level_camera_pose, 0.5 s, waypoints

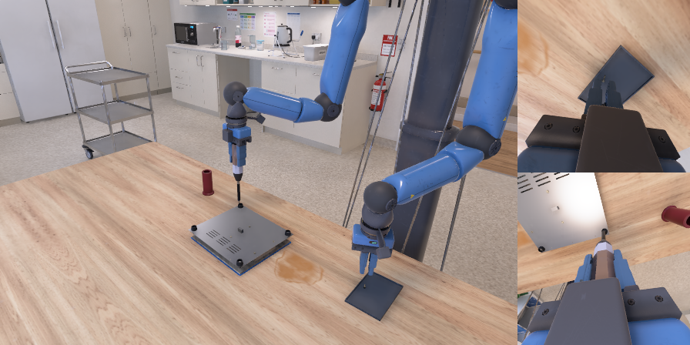R -71 475 1066, 0 100 -1, -63 1 78, 33. L 284 629 715, 1 100 6, 97 0 -23, 11. Base. Camera 694, 0 44 90, 100 0 0
R482619516500600499437501578033 L571657429501600506597500477011 B500500500

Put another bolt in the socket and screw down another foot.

R482618516500600499437501578023 L572662429502600505595500470011
